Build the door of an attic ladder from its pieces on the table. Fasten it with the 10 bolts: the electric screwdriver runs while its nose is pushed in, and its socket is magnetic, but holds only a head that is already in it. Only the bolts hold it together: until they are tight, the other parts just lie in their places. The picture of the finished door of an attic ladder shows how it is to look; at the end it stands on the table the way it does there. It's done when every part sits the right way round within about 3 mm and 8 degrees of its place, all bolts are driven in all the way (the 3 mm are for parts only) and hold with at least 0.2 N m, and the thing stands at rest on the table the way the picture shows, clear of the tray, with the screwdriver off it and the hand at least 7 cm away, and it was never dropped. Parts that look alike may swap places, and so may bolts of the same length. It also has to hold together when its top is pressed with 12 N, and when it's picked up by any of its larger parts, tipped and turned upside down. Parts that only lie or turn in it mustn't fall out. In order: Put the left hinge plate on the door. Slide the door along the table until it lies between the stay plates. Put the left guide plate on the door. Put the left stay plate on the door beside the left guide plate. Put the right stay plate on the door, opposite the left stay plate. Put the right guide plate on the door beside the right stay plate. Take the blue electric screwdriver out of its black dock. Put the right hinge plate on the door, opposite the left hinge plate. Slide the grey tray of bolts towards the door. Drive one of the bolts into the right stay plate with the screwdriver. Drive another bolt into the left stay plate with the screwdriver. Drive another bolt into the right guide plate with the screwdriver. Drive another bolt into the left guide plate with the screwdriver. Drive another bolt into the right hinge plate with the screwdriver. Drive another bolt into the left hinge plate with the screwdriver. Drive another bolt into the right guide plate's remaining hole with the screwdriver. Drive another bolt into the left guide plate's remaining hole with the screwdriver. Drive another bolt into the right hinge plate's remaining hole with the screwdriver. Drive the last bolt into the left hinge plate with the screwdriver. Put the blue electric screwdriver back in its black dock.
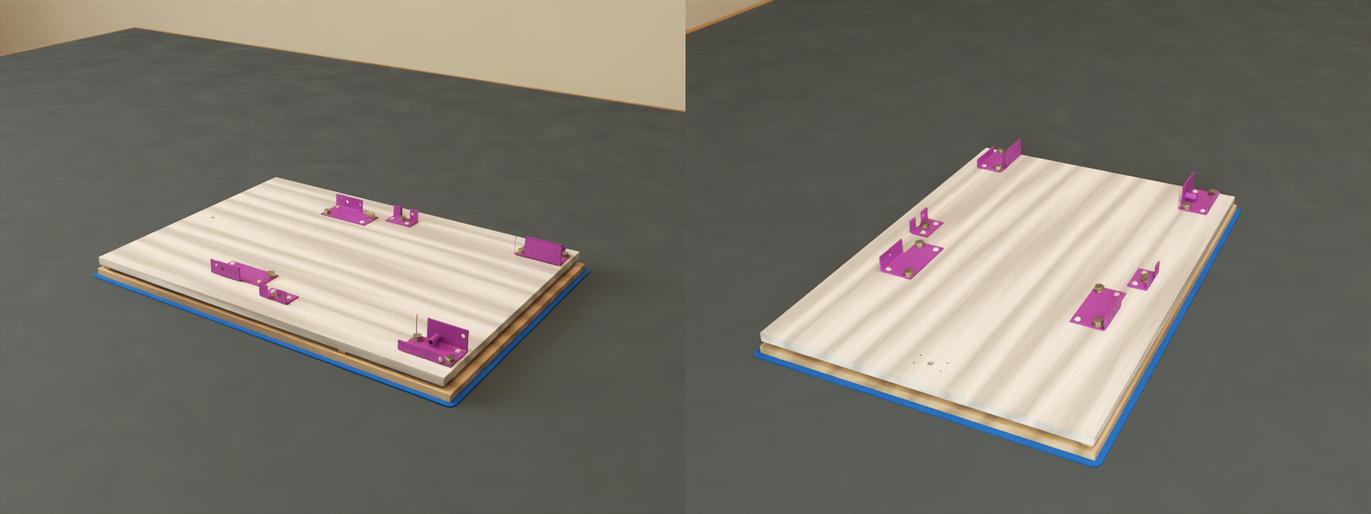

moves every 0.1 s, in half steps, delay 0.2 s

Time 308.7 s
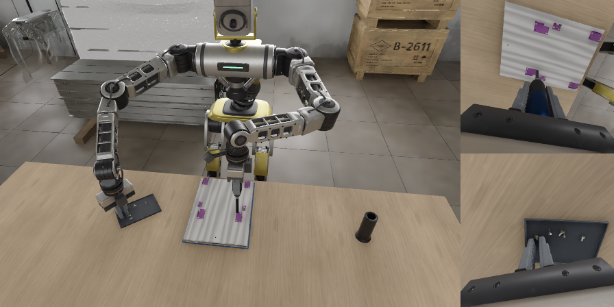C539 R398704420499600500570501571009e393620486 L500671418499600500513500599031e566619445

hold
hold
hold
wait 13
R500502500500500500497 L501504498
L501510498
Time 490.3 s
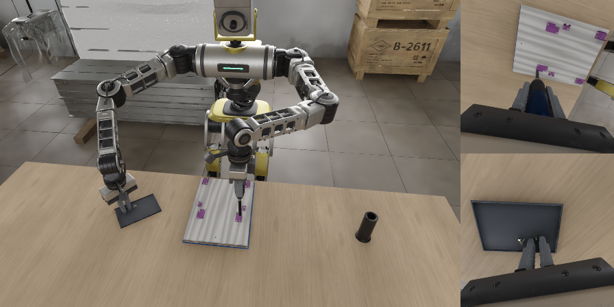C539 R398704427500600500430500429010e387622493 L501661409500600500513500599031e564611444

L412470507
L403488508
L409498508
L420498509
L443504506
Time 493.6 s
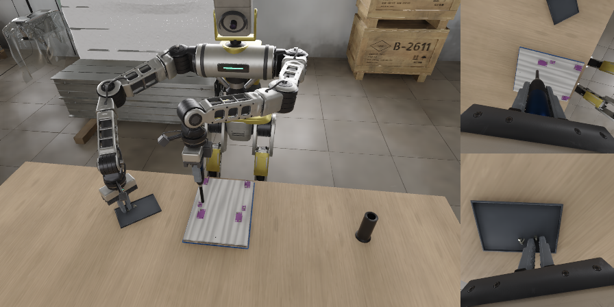C539 R398704427500600500430500429010e387622493 L471650412500600500513500599031e534604447

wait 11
R500504500500500500497
R500504500500500500508
hold
R499504502500500500497
hold
R498504499
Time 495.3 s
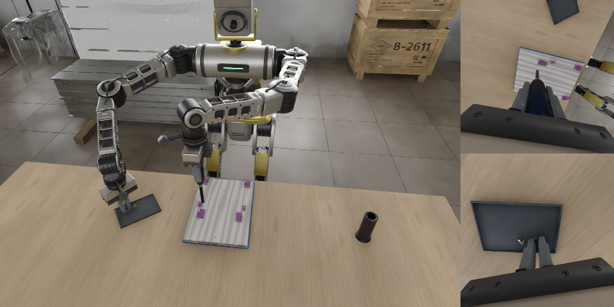C539 R399704427500600500430500429008e387622493 L471650412500600500513500599031e534604447

hold
hold
hold
hold
hold
hold
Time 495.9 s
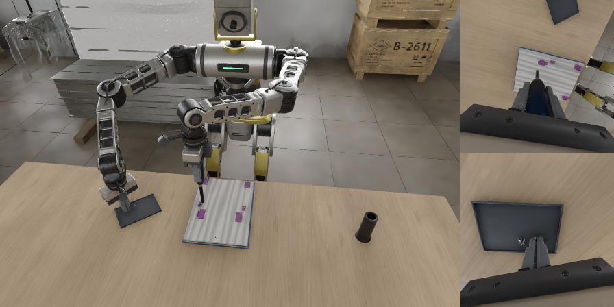C539 R399704427500600500430500429002e387622493 L471650412500600500513500599031e534604447

R499502502
R500488500
R503466499
R519444495497498492500
R544436493493496482500
R577454488482490462500
R608478482469484441500
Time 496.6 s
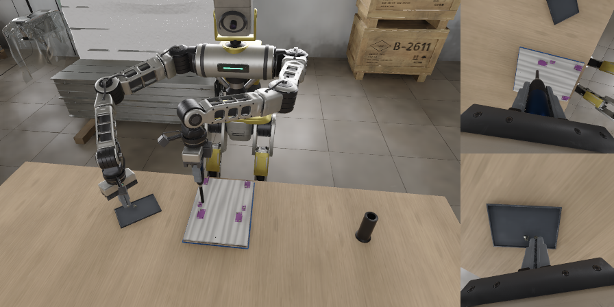C539 R402696426504600498430501428002e386620494 L471650412500600500513500599031e534604447

R624490480461482430500
R629488480457484429500
R630486478455484428500
R626482476452486429500
R623482477450490430500
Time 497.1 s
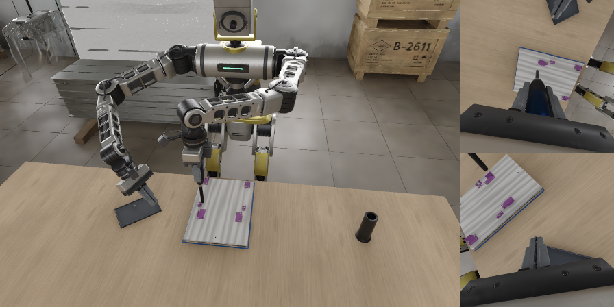C539 R431690421556579474445511417002e382626502 L471650412500600500513500599031e534604447

R619480482450492430500
R609488480458496442500
R596496474466500457500
R576502476481500474500
R552508481
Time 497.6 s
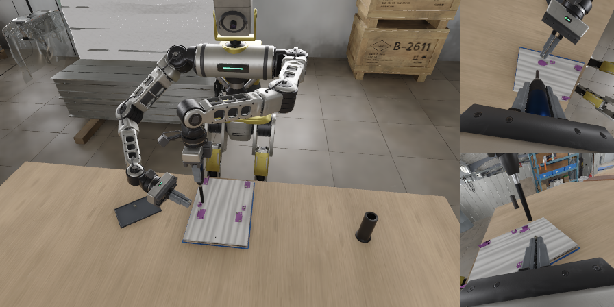C539 R462685415588521458457502410002e394651505 L471650412500600500513500599031e534604447

R526506490
hold
hold
R500500500
hold
hold
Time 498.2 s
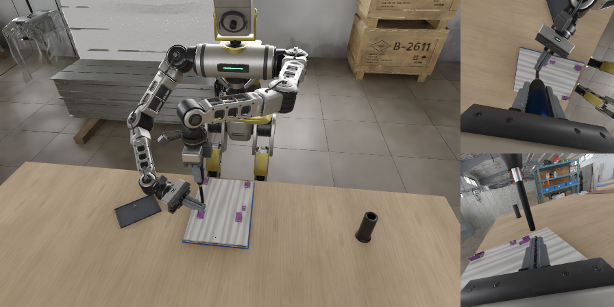C539 R472686412590512457457500410002e404659501 L471650412500600500513500599031e534604447

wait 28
L500504500
L501510498
L501514498
L500510500
L500510500
L500510500
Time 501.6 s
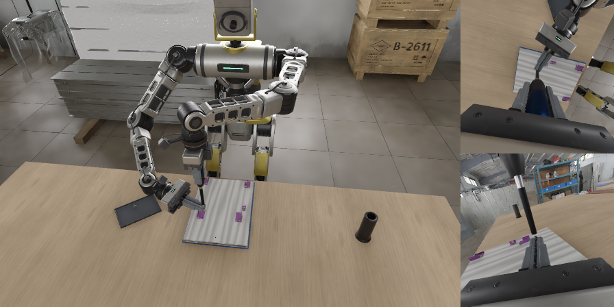C539 R472686412590512457457500410002e404659501 L471653412500600500513500599031e534605447

L500512500
L500512500
L502512501
R501494498498500499500 L502512501
R501492498498500499496
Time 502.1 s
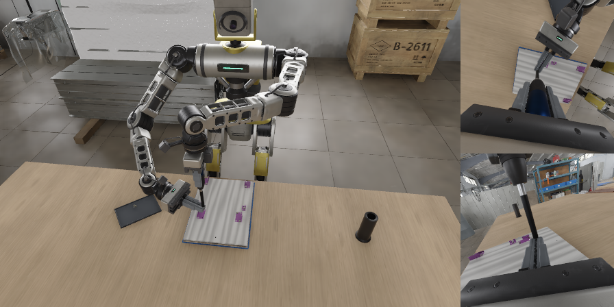C539 R472687412590513457457500410002e404659501 L471655412500600500513500599031e534607447

hold
L500502500
R500494500499500497508 L500498500
L499496502
L499498502
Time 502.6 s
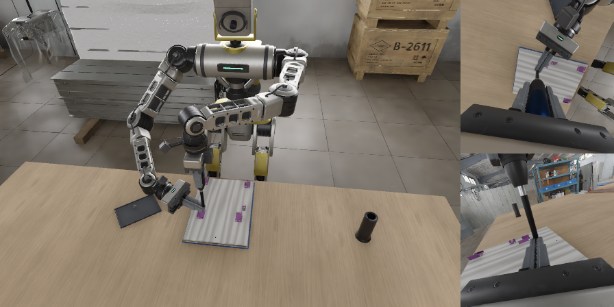C539 R472687411589513457457500410001e404659501 L471656412500600500513500599031e534607447

L499500502
R502500501500500500508
hold
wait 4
R500498500
hold
